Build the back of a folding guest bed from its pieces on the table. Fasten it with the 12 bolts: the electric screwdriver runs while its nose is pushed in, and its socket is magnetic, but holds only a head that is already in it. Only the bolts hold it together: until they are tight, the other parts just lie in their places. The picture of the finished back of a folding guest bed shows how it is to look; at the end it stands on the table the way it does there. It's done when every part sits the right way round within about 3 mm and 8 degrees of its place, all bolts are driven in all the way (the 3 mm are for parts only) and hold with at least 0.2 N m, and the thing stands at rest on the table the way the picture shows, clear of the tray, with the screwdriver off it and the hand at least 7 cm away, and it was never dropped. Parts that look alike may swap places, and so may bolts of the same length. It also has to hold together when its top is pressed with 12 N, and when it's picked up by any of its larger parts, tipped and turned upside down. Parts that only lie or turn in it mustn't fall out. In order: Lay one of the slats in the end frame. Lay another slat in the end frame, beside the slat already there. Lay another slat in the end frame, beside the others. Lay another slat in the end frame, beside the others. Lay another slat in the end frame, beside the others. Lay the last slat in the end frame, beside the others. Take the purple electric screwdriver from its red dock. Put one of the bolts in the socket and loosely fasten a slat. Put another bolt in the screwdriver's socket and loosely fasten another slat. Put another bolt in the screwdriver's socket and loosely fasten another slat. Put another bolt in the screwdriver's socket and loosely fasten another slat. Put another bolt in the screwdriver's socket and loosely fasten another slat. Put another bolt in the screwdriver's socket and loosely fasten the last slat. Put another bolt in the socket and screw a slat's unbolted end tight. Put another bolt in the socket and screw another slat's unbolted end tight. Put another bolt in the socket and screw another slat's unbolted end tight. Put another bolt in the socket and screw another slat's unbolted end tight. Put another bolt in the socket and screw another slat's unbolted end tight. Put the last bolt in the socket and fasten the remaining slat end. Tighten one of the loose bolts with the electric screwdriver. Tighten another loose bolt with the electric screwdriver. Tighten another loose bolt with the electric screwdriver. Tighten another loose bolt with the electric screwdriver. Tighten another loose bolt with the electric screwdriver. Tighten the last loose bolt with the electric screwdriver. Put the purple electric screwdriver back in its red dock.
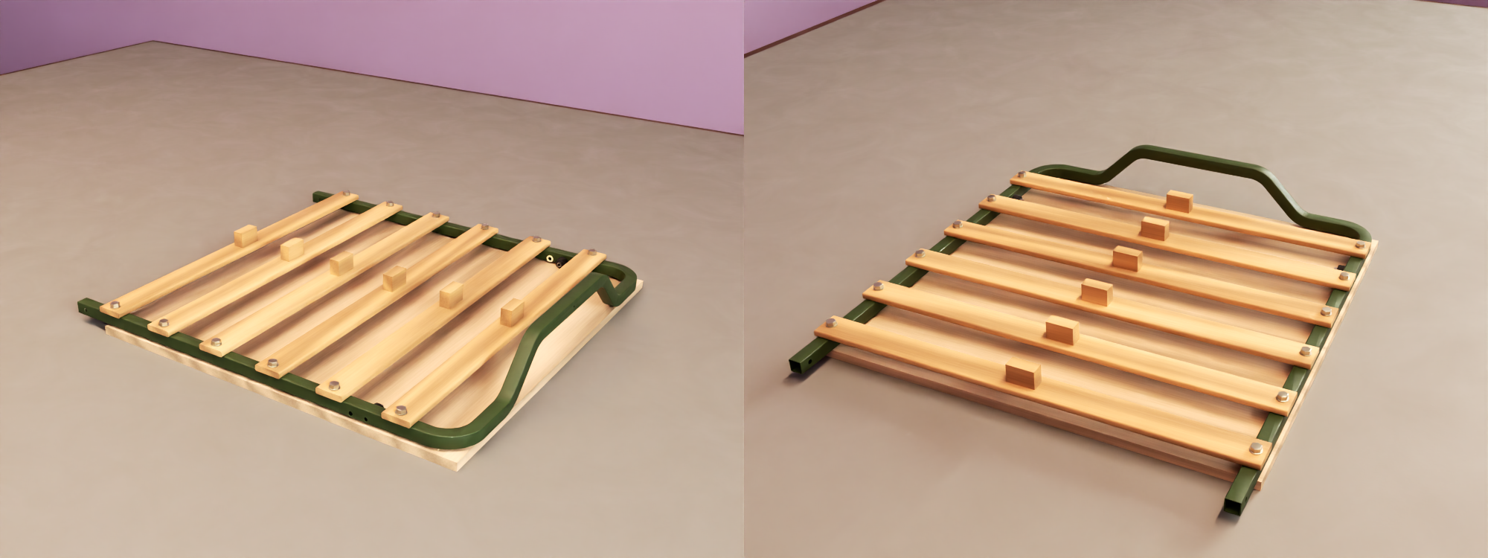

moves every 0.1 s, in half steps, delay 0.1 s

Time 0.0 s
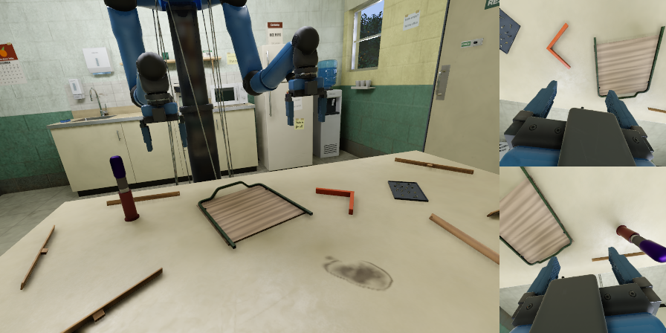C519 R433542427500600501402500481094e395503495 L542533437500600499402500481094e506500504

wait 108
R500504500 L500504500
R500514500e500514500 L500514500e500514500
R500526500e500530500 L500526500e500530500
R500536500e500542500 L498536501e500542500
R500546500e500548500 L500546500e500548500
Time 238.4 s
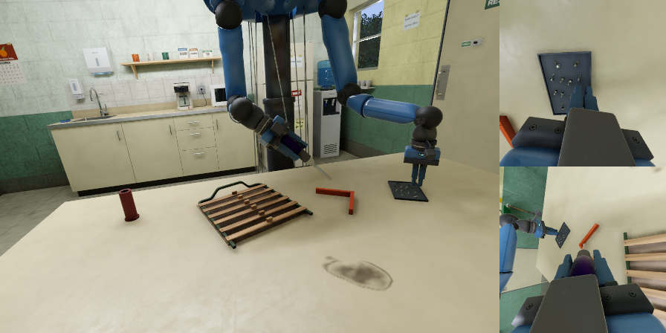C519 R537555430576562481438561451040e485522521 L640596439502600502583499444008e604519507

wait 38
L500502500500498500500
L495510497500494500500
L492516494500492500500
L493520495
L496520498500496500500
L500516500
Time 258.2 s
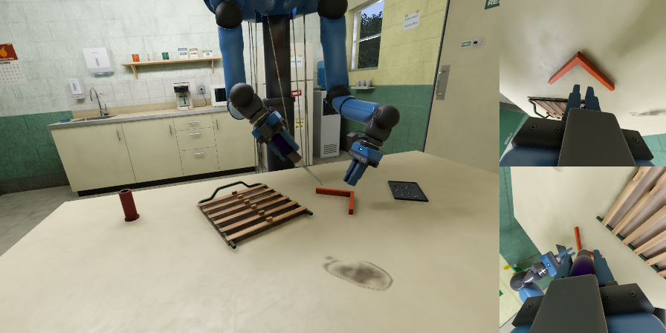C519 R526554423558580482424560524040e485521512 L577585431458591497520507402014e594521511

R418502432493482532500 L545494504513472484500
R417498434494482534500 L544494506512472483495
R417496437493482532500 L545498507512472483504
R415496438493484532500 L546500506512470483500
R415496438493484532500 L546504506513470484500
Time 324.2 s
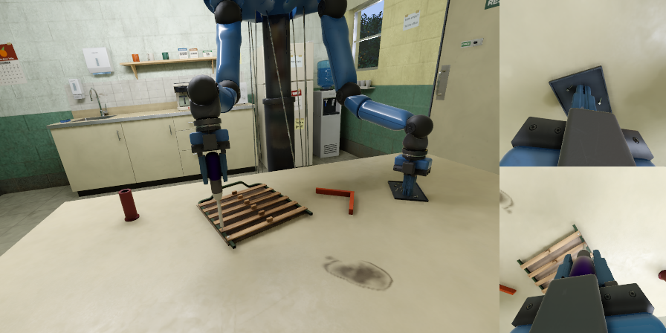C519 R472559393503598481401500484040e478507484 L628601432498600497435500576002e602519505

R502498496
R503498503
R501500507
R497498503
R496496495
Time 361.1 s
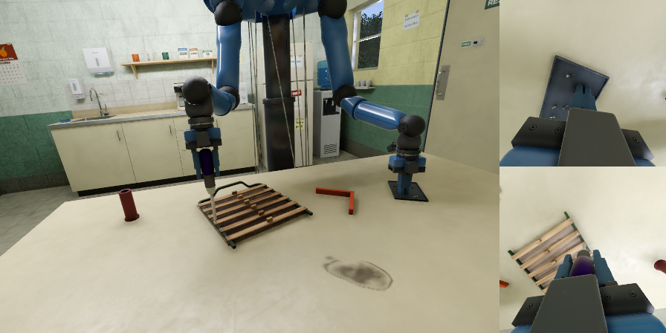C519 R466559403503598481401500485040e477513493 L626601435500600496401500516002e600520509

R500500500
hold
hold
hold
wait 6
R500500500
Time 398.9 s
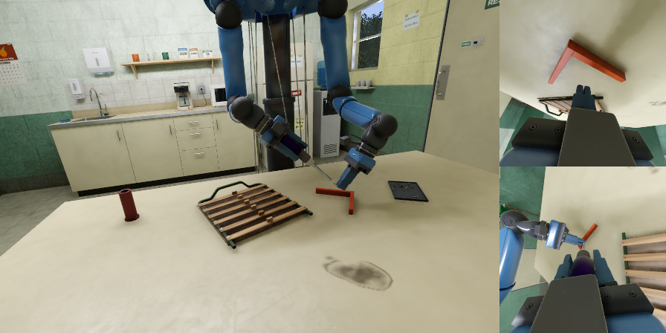C519 R537555429575564481436560452040e485522520 L568588430447585500498499400002e593520507

L493490501
L491490502
L493492501
L496492501
L496492501
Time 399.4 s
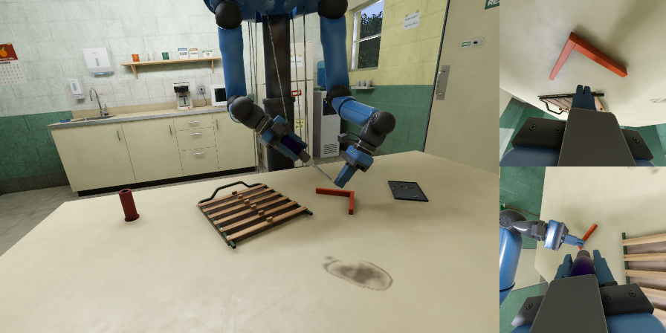C519 R537555429575564481437560452040e485522520 L566586430447585500498499400002e593520508

hold
L498498501
L498496501
hold
L498498501
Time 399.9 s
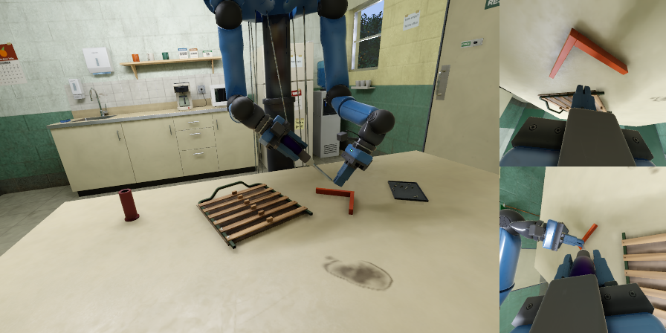C519 R537555429575564481437560452040e485522520 L566585430447585500498499400002e593520508

L497498503
hold
L500496500
hold
L497500497
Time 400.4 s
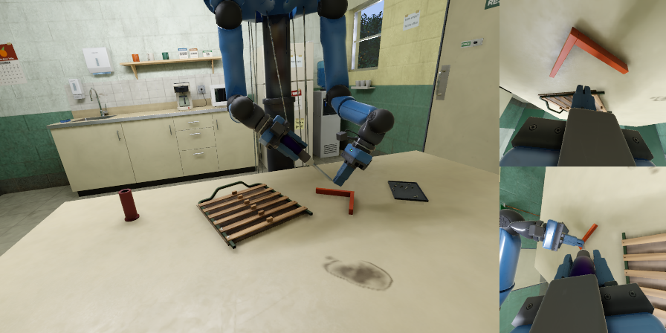C519 R537555429575563481437560451040e485522520 L566585431447585500498499400002e593520508

hold
L498498501
hold
L500496503
hold
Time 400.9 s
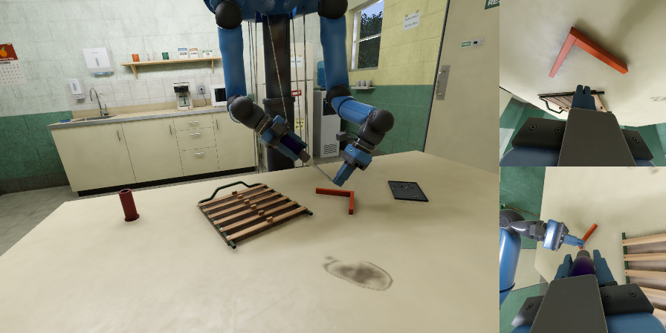C519 R536555429575563481437560452040e485522520 L565585430447585500498499400002e593520508

L499496498
R502500499507508499500
R502500499520520499500 L497498500
R502502499526526500500
R501502502527528498500 L497498503
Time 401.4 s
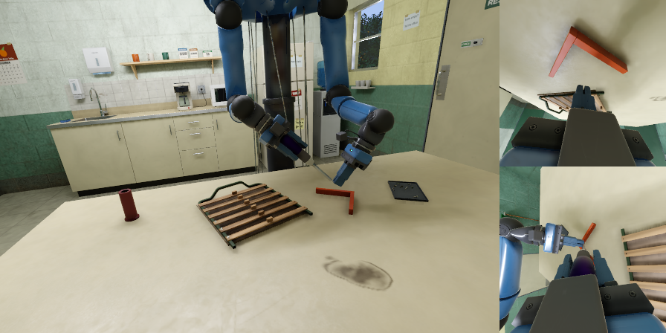C519 R536555429573565480432564464040e485522520 L565585430448585500498499400002e593520508

R501502502527528498500
R501502502527528498500
R501502502527528498500
R501502502527528498500
R501502502527528498500
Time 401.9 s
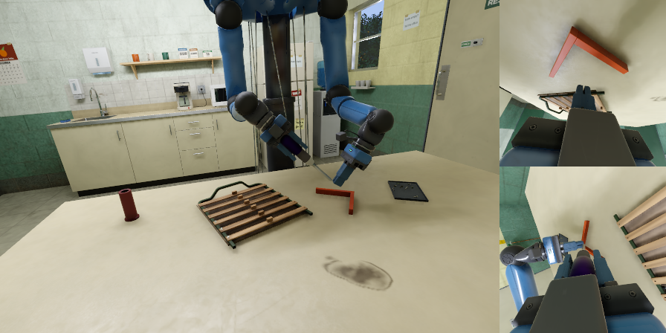C519 R536556429568571479428569500040e485522521 L565585430448585500498500400002e593520508

R501502502527528498500 L497496500
R500502503527528498500
R500502503527528498500
R500502503527528498500
R501502502527526498500
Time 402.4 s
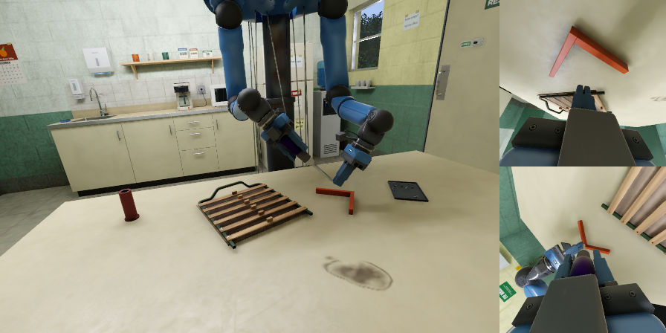C519 R535556429563575481433565536040e486522520 L565585430448585501498500400001e592520508

R501502502513510500500
R503500500490488500500
R503500500480480501500
R503500500483482501500
R503500500490490500500
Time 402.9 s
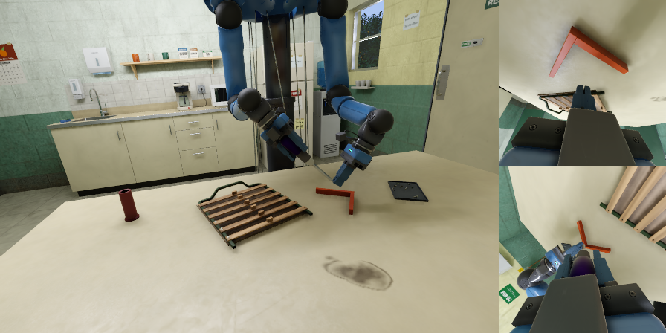C519 R536556429564575481433566535040e486522519 L565585430448585501498500400002e592520508

R503500500496496501500
hold
hold
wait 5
L500496500
L502498499
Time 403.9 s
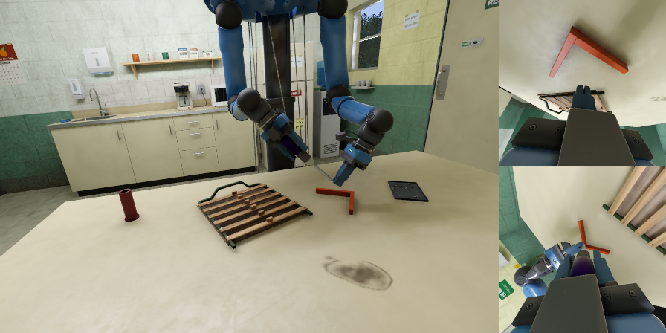C519 R536556429564574481432567530040e486522519 L565585430448585500498500400002e592520508

L503498497
L502496496
R498500501 L499496498
L496500501
L497498505
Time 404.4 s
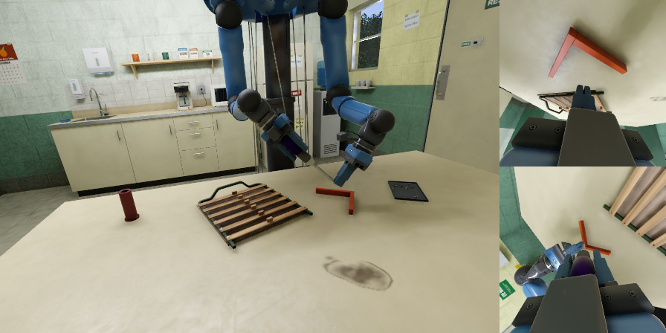C519 R536556429564574480432567530040e486522520 L566585430447585501498500400002e593520508

L499496506
L501494502
L503494497
L500496497
L497500500
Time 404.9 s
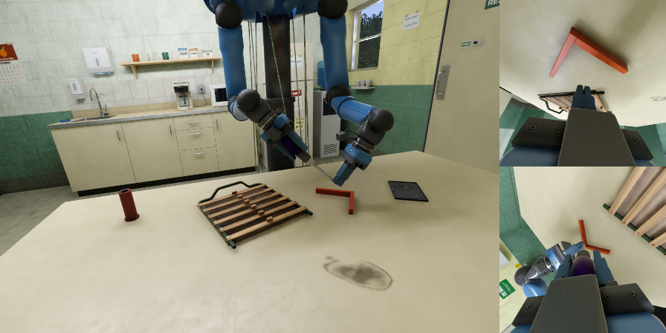C519 R536556429565574480432567530040e486522520 L566585430448585500498499400002e593520508

L497500503
L498498504
L503494503
L503494500
L502498499
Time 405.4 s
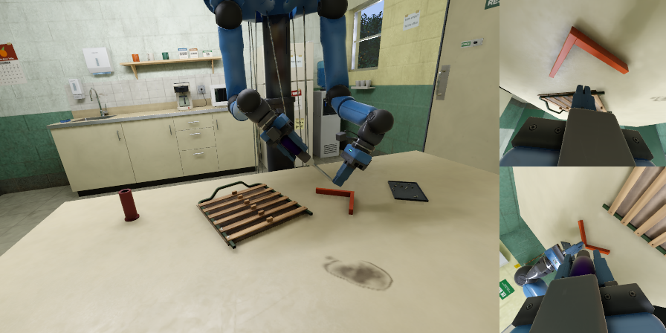C519 R536556429564574481432567530040e486522519 L565585431448585500498499400002e593520508

L499500498
hold
R501498502498498501500 L498498501
R501498502490490503500
R501498502478478502500 L498496501
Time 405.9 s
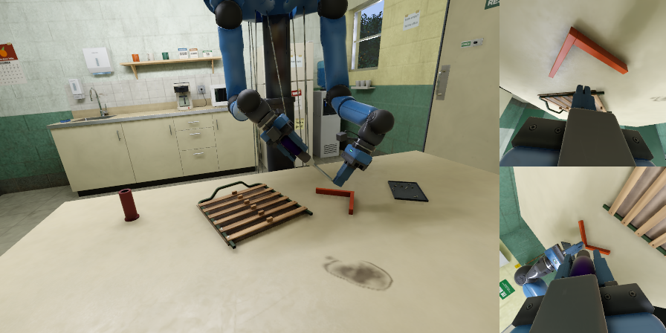C519 R536556429564574480432567530040e486522520 L565585430447585500498499400002e593520508

R500498500473474502500
R501498502473472502500
R501498502474472503500
R501498502474474503500
R501498502473472502500
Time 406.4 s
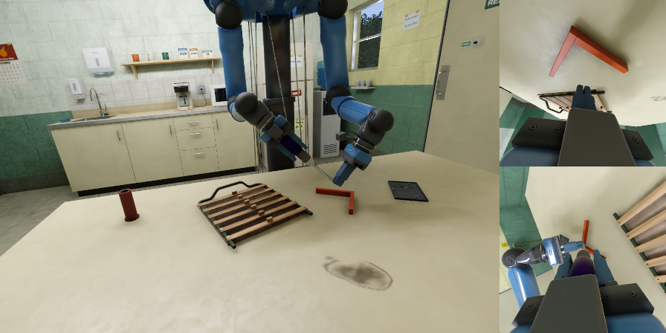C519 R536556429569569479428570497040e485522521 L565585430447585500498499400002e592520508

R501496502473472502500 L498498501
R501496502474472503500
R501496502473472502500
R501498502474472500500
R501498502474472500500
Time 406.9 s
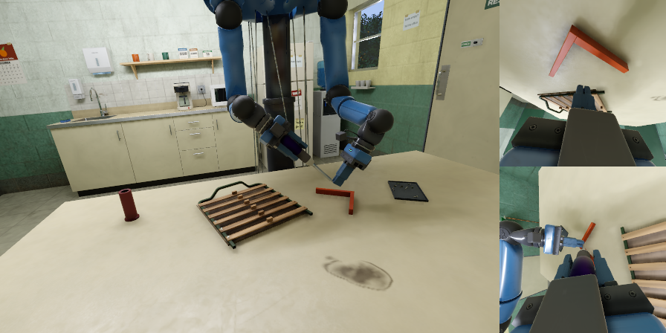C519 R536555429574565480434563460040e485522521 L565585430447585500498499400001e592520508

R503498503473472502500
R503498503476476502500
R501498502496494501500
R500500500516514500500 L501498502
R500500500520520499500
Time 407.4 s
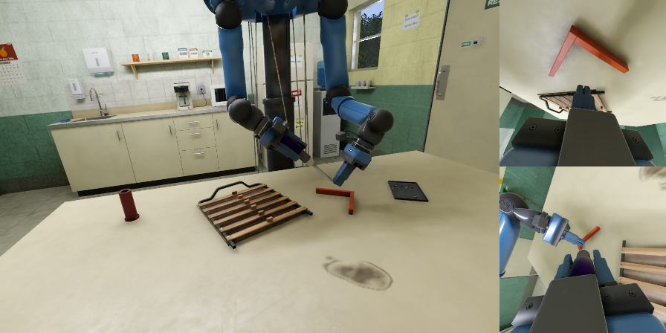C519 R537555429577561483443554437040e485522520 L565585430447585500498499400001e592520508

R501500502516516500500
R501498502508510501500
hold
R500500500502500499500
hold
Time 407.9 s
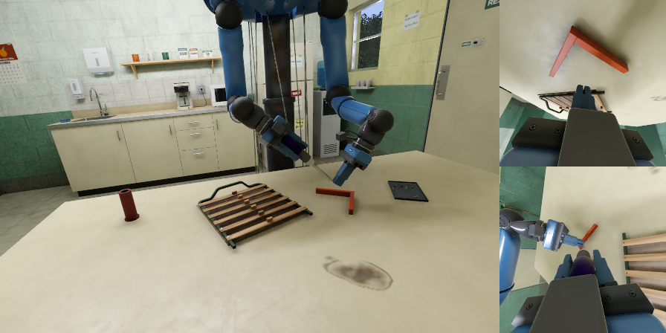C519 R537555429575563481437560451040e485522521 L565585430447585500498499400002e593520508

hold
hold
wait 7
L500500500500500500514
L499500498500500500509
hold
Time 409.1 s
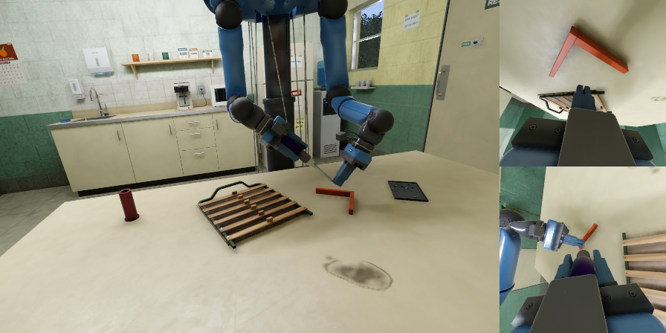C519 R537555429575563481437560451040e485522520 L565585430447585501498500400002e593520508

L498498501
hold
hold
R498496501 L503502500
L514510501500498497500
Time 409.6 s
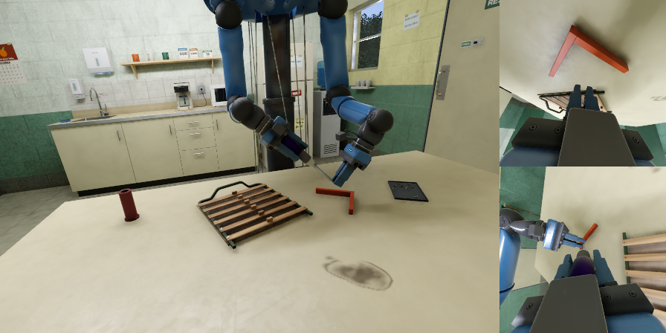C519 R537556429575563481437560451040e485522520 L565585430447585500498499400011e592520508

R496496501 L527516501503494495500
R482490500500502503500 L534514503507486486500
R461484496501504507500 L535506505510478481500
R431490489504506517500 L533504509511476478500
R409498481506510526500 L536504509512476477500
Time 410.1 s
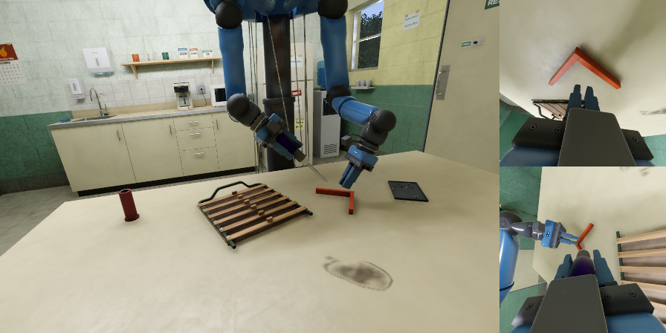C519 R531554428572567480433558453040e484522521 L573588431457590500511505401011e593520509

R397502476506514529500 L539506509512476477500
R393502474507514531500 L542506510512474477500
R392502475508514532500 L543504508512474477500
R393500477508514532500 L543502508514476476500
R393500477507514531500 L545504510514476476500
